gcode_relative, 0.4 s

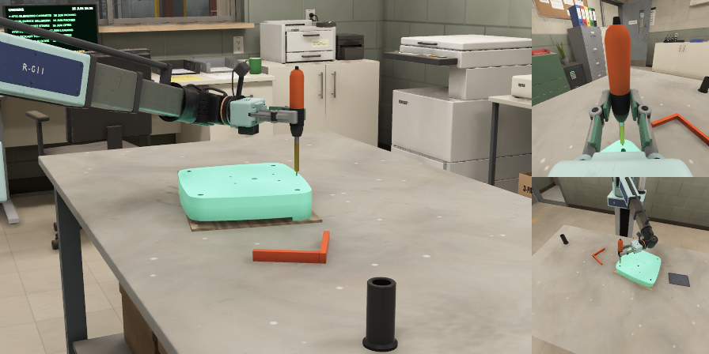R 759 169 223, 62 -79 -1, -79 -62 -1, 30. Base. Camera 43 -1250 473, 40 88 -23, 91 -42 -1

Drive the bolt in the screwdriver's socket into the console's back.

G91 G1 X0.1 Y-0.4 Z-4.2 A0.0 B0.0 C0.0 S19.8
